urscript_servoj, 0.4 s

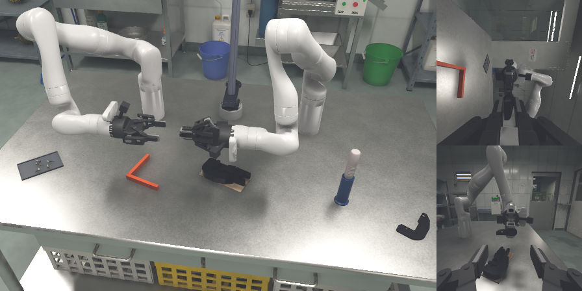R joints -42 60 -27 112 -57 76 159, 439 -187 218, 0 100 0, 100 0 1, 68. L joints 25 54 15 116 -108 96 74, 443 -82 223, -1 -100 -3, 3 -3 100, 16. Camera 1390 157 978, -76 -12 -64, -15 99 0
servoj([-0.7356, 1.0482, -0.4717, 1.9485, -1.0000, 1.3234, 2.7737]) # right
rq_move(52) # right
servoj([0.4414, 0.9340, 0.2546, 2.0236, -1.8789, 1.6783, 1.2936]) # left
rq_move(206) # left

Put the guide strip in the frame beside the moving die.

servoj([-0.7213, 1.0476, -0.4814, 1.9623, -1.0207, 1.2997, 2.7822]) # right
servoj([0.4551, 0.9801, 0.2235, 1.9831, -1.9298, 1.6844, 1.3337]) # left
rq_move(254) # left
